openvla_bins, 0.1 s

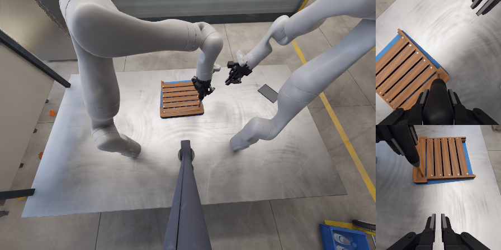R 248 -266 756, -43 35 84, -6 -93 36, 10. L 81 -191 713, 4 29 96, 80 57 -21, 36. Camera 800, 0 -36 -93

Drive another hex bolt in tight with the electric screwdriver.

128 128 128 128 128 128 28 128 128 128 128 128 128 70
